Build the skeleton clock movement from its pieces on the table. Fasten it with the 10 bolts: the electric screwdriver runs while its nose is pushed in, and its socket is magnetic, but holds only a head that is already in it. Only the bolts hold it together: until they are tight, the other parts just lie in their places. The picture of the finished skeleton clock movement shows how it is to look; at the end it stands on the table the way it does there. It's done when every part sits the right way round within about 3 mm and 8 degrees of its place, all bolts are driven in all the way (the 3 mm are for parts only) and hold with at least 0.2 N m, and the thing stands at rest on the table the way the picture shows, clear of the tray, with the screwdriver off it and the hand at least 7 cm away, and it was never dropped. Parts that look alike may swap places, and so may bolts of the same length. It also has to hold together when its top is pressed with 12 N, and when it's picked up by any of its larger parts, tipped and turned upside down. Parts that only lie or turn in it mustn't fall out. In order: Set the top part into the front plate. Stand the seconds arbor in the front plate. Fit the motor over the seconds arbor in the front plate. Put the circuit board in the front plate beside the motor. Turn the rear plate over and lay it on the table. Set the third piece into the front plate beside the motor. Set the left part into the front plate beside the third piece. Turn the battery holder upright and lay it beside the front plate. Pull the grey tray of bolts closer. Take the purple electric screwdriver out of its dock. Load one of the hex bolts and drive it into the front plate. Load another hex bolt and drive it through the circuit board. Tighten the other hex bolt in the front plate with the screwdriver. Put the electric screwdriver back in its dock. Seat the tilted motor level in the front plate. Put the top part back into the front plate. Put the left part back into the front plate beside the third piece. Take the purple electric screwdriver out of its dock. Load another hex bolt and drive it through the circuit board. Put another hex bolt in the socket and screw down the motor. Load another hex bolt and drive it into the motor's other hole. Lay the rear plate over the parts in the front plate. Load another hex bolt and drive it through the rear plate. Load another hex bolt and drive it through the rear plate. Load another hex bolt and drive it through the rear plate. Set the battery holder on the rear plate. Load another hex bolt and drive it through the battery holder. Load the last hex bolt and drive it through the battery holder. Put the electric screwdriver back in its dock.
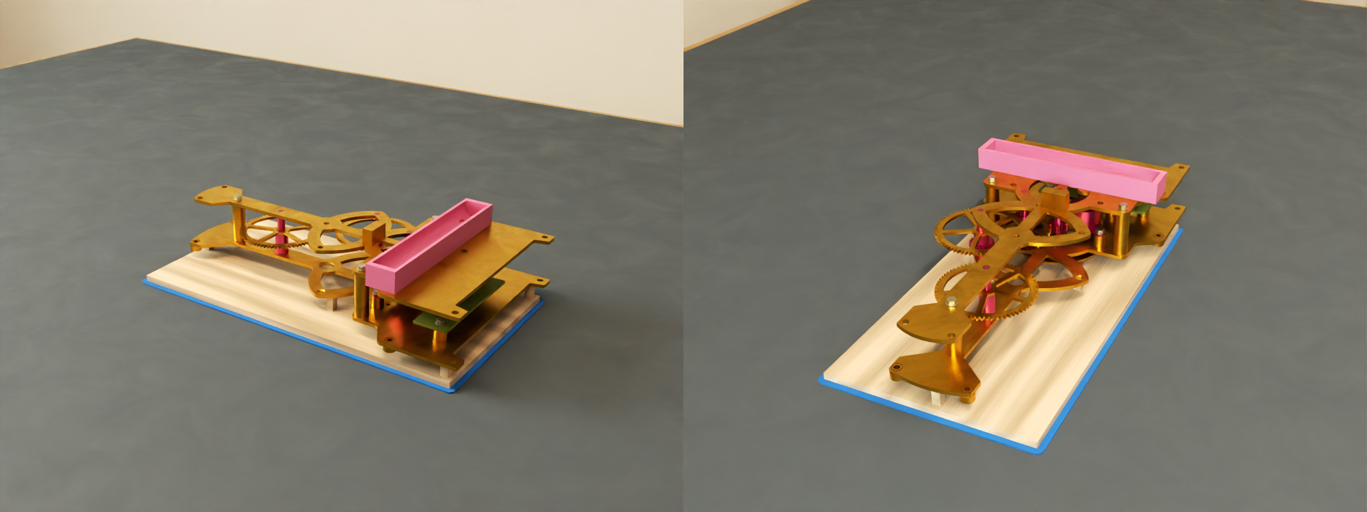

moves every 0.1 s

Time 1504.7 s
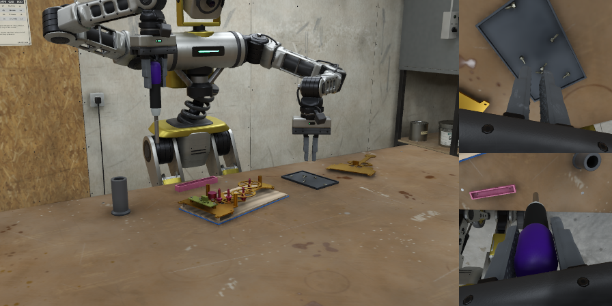C514 R452537558500600500427500431034e385498581 L560597596500600500400500503011e587543663

L505504507500465500500
L505504507500466500500
L505505506500469500500
L504506504500474500500
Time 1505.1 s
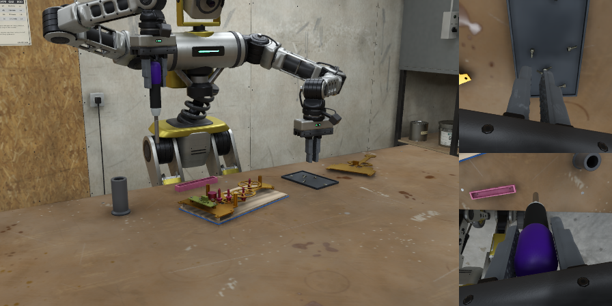C514 R452537558500600500427500431034e385498581 L562599599500600500410500456011e587545666

L503509503500481500500
L502512502500490500500
L501512501
L500507500
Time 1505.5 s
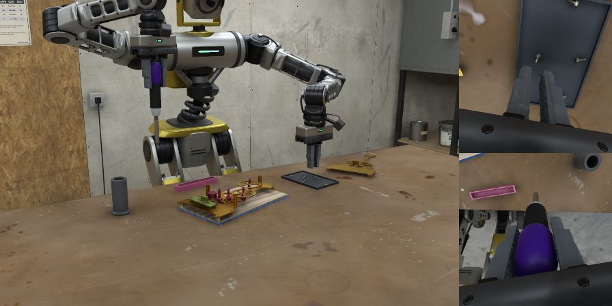C514 R452537558500600500427500431034e385498581 L563604600500600500417500444011e587547668

hold
hold
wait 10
L500504500500501500500
L500512500500504500500
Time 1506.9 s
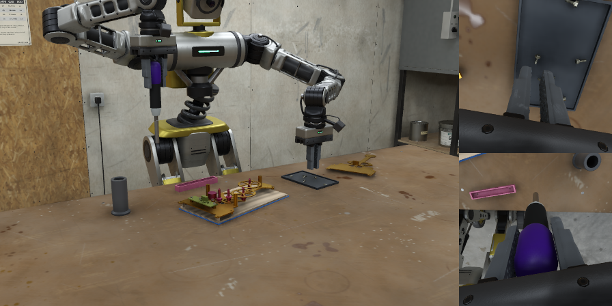C514 R452537558500600500427500431034e385498581 L563604599500600500417500445011e587547668

L500517501500506500500
L500516501
L501511500499502500500
L500507500
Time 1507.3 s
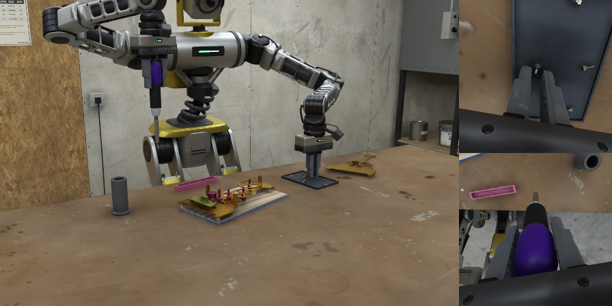C514 R452537558500600500427500431034e385498581 L563611600500600499413500450011e586550668

L500504501500500500500
L500502501
L500501500
L500501500500500500497
hold
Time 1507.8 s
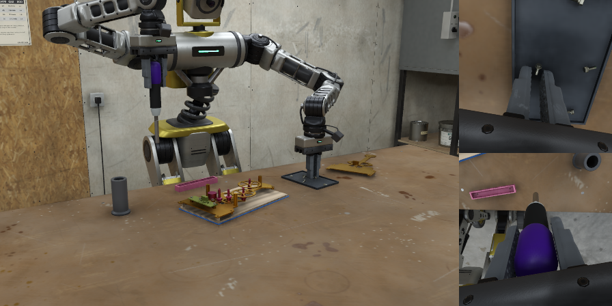C514 R452537559500600500427500431034e385498581 L563612600500600500413500450007e586550668

hold
L500501500500500500497
hold
hold
